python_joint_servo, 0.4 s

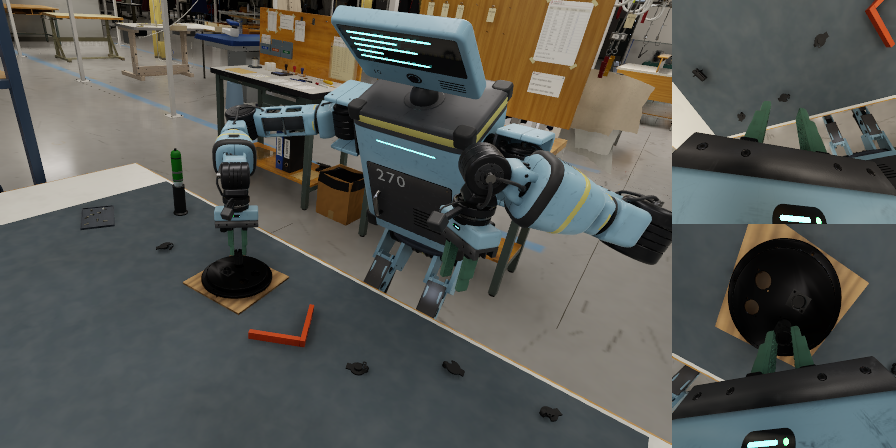R joints 96 64 -86 114 78 -73 3, 456 -294 842, 8 12 -99, 74 -67 -3, 21. L joints 118 58 -75 113 98 -105 26, 448 289 1047, 0 0 -100, -50 -86 0, 36. Torso joints 422. Base. Camera 1098 475 1466, -72 -51 -47, -61 78 10
right.servo_j([1.680, 1.110, -1.505, 1.985, 1.362, -1.273, 0.047])
right.gripper.move(0.021)
left.servo_j([2.052, 1.011, -1.309, 1.975, 1.712, -1.834, 0.460])
left.gripper.move(0.036)
torso.move(0.422)
base.move(0.000, 0.000, 0.000)

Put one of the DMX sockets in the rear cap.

right.servo_j([1.673, 1.108, -1.505, 1.983, 1.357, -1.267, 0.047])
right.gripper.move(0.000)
